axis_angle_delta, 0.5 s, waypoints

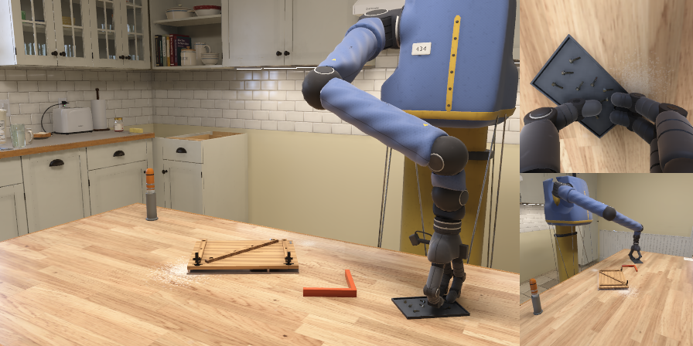R 729 170 9, 0 0 -100, -98 18 0, 12, tips 0 -19 159, 15 16 160, -15 17 160. Base. Camera 1840 362 523, -83 -52 -19, -53 85 0

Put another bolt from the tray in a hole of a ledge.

position: 0.0 -0.1 0.1; gripper: 0.2; thumb: 0.0 0.6 -0.1; index: 0.0 -0.6 0.0; middle: 0.0 -0.5 0.0
base: 0.0 0.0 0.0
